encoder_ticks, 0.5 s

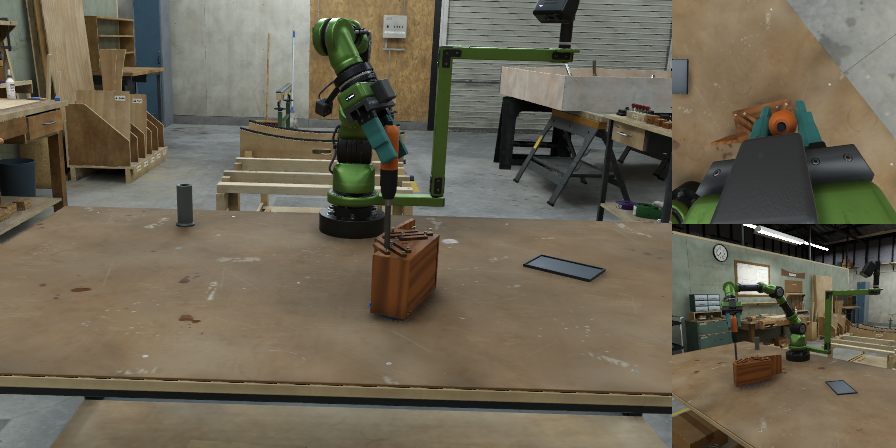R joints 3 34 -5 57 6 92 -101, 562 53 293, 26 48 -84, 89 -46 1, 34. Camera 1688 -30 473, -97 -1 -26, -1 100 3
2085,2437,1996,2701,2118,3098,898,34

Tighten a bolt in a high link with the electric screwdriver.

2083,2437,1996,2713,2121,3085,898,0
